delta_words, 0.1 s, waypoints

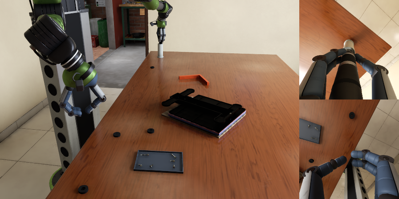R -195 338 630, -4 100 -3, -95 -5 -32, 9, tips 0 -14 130, 12 13 131, -12 13 131. L 72 380 1843, -5 100 -3, -32 1 95, 19, tips 0 19 144, 12 -15 146, -12 -20 146. Base. Camera 511, -1 42 91, 100 2 0

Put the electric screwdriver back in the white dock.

R down 1 near 1 tipaway 0 close 1t500502500i500499500m500499500 L down 7 tipaway 0 close 15t500469482i500519492m500528487 B500500500
